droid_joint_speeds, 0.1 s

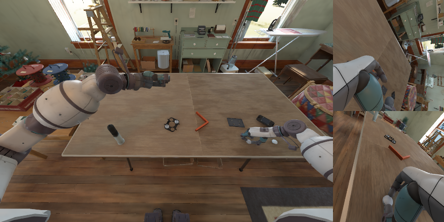R joints 6 62 -2 87 99 -63 -75, 497 -568 765, -1 0 -100, 50 86 0, 11, tips 25 34 133, 27 77 135, 9 54 85. L joints 61 50 -46 128 70 -45 129, 600 -17 1193, -1 -100 1, -71 1 71, 26, tips 24 -26 134, 25 -90 135, 9 -54 93. Torso joints 522. Base. Head 0 50. Camera 160 0 1492, 64 0 -77, 0 -100 0

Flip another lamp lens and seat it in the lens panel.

[-0.08, 0.08, 0.09, 0.10, 0.04, -0.02, 0.08, 0.93, 0.000, 0.000, 0.000, 0.000, 0.000, 0.000, 0.000, 0.000, 0.000, 0.00, -0.17, -0.08, -0.20, -0.07, 0.03, -0.11, 0.84, 0.000, -0.010, 0.000, 0.000, 0.010, 0.000, 0.000, 0.000, 0.000, 0.000, 0.000, 0.000, 0.00, 0.00, 0.00]
